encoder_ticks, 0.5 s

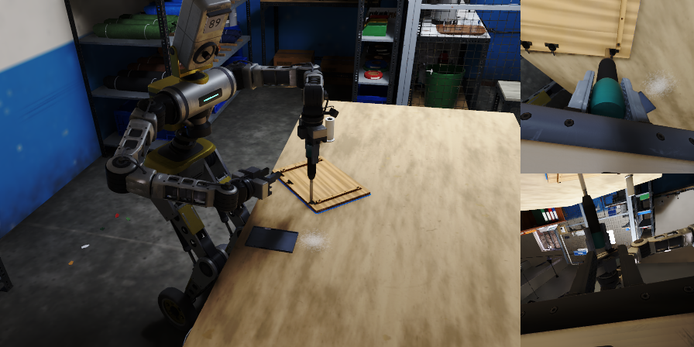R joints 74 60 -86 89 -12 60 -96, 465 -143 199, 0 99 -14, -100 0 0, 30. L joints 96 14 -85 74 94 -98 -64, 500 36 184, 0 0 -100, 83 -56 0, 36. Torso joints 328. Base. Camera 1148 -1082 888, -53 68 -51, 80 59 -4
2895,2735,1069,3064,1917,2731,952,30,3139,2205,1078,2888,3114,938,1321,36,328,0,0,2048

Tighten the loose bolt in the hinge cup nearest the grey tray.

2895,2734,1069,3063,1917,2731,952,30,3130,2206,1075,2892,3109,946,1322,26,328,0,0,2048
